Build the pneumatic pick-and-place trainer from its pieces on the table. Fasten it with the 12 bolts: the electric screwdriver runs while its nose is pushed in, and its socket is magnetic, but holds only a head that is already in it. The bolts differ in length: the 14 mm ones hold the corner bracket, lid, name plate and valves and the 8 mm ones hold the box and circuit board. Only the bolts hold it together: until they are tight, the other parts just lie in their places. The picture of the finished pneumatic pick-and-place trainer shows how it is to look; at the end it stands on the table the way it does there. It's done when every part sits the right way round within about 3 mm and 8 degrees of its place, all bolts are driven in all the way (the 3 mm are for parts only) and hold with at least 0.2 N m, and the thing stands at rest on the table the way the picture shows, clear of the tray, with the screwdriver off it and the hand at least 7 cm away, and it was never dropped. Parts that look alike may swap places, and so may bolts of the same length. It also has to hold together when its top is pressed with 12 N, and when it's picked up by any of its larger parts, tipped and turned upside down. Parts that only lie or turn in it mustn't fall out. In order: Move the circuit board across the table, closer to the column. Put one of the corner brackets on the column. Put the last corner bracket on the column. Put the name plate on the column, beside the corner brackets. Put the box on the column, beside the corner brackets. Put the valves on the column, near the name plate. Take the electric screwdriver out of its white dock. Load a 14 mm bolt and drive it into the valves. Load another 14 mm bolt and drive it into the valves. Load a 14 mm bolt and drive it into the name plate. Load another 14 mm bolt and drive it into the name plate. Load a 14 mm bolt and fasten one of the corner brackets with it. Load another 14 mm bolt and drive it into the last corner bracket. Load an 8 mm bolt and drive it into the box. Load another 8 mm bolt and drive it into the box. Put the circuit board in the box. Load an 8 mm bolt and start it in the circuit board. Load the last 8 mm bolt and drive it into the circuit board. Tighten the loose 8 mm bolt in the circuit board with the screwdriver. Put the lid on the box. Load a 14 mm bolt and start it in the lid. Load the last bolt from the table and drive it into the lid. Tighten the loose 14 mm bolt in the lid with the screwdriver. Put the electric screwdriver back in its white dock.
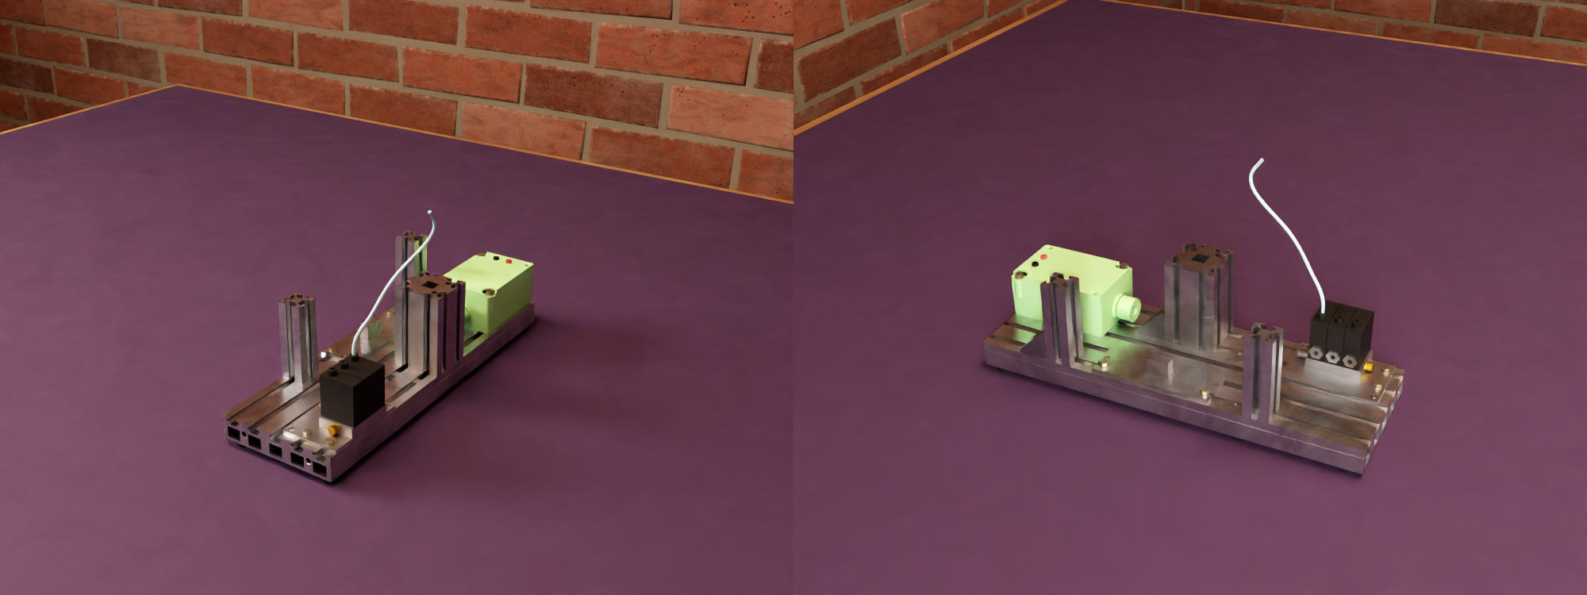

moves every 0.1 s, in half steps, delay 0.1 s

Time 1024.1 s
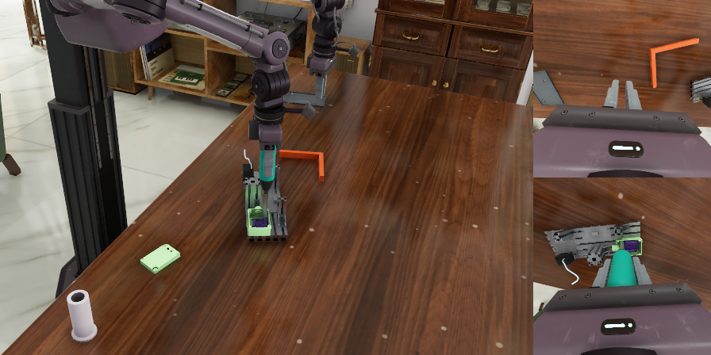C532 R503673532501600499508499400036e441567508 L543676644501600499462499408012e499580697

hold
hold
hold
hold
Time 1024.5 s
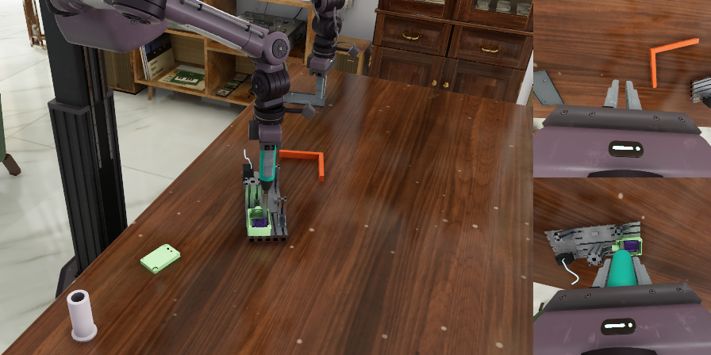C532 R503673532501600499508499400036e441567508 L543676644501600499462499408012e499580697

hold
hold
hold
hold
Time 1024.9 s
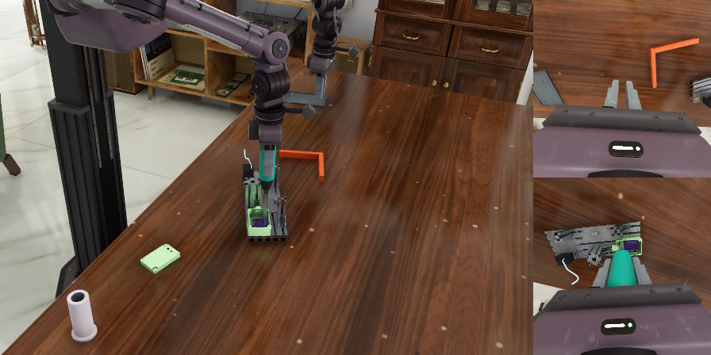C532 R503673532501600499508499400036e441567508 L543676644501600499462499408012e499580697

hold
hold
hold
hold
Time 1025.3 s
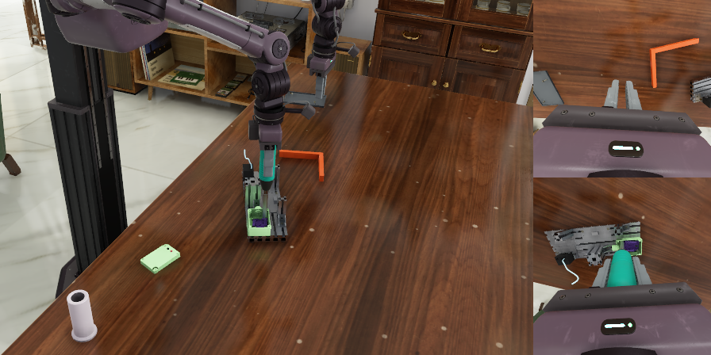C532 R503673532501600499508499400036e441567508 L543676644501600499462499408012e499580697

hold
hold
hold
hold
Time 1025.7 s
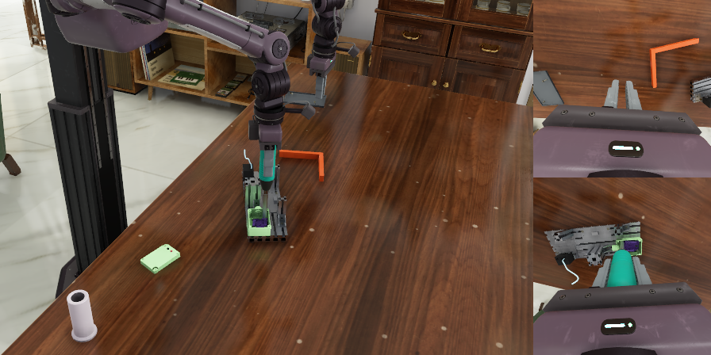C532 R503673532501600499508499400036e441567508 L543676644501600499462499408012e499580697

hold
hold
hold
hold
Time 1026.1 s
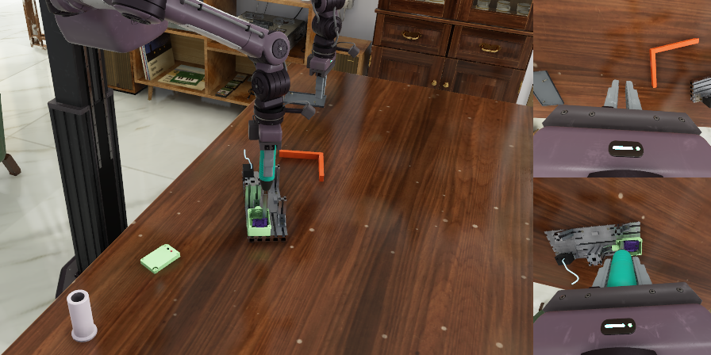C532 R503673532501600499508499400036e441567508 L543676644501600499462499408012e499580697

hold
hold
hold
hold
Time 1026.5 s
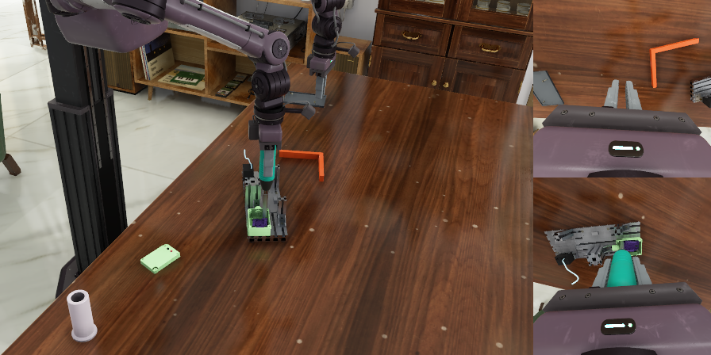C532 R503673532501600499508499400036e441567508 L543676644501600499462499408012e499580697

hold
hold
R499496498
R500496497
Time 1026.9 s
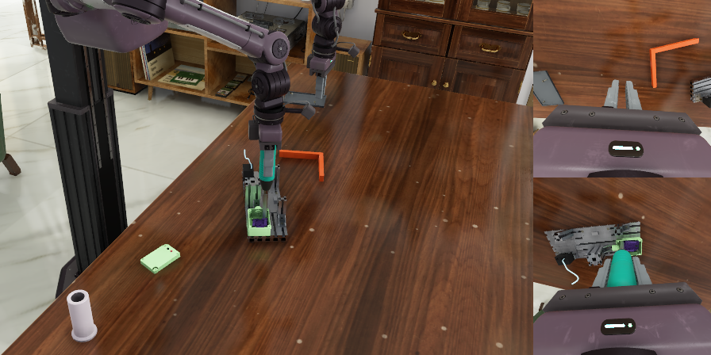C532 R503673532501600499508499400036e441567508 L543676644501600499462499408012e499580697

R502498499
R502498499
hold
hold
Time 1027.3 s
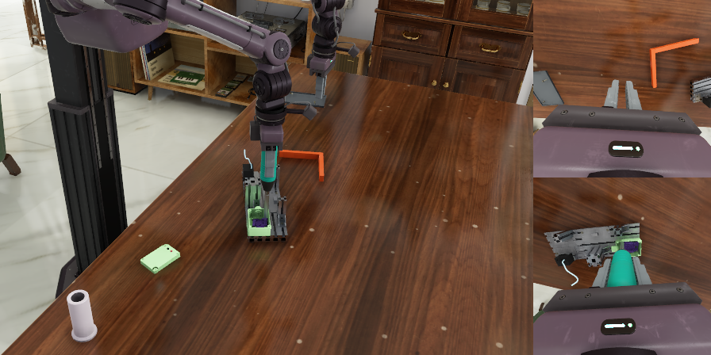C532 R504674531500600499508499400036e442567509 L543676644501600499462499408012e499580697

R497494500
R497492500
R497492500
hold
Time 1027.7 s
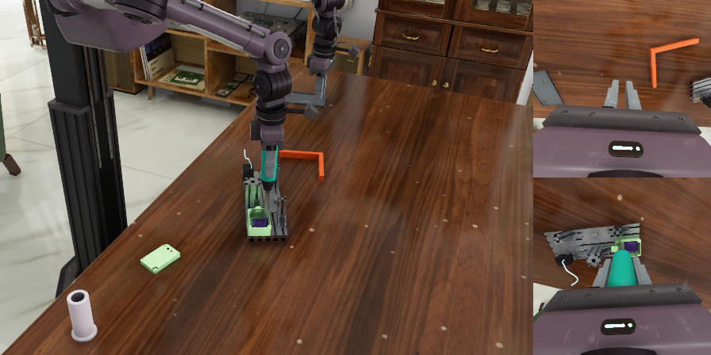C532 R504673531500600499508499400036e442567509 L543676644501600499462499408012e499580697

R497494500
hold
hold
hold
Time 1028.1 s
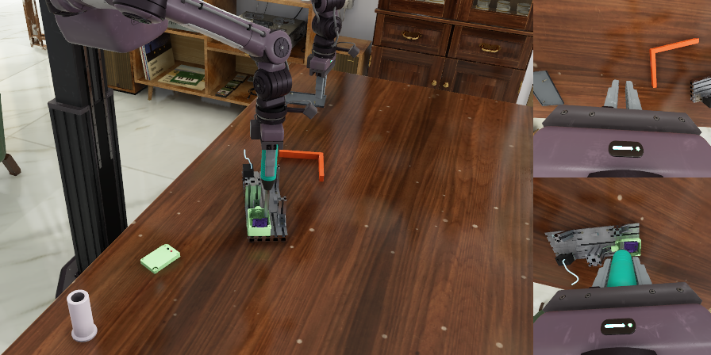C532 R504673531500600499508499400036e442566509 L543676644501600499462499408012e499580697

hold
hold
hold
hold
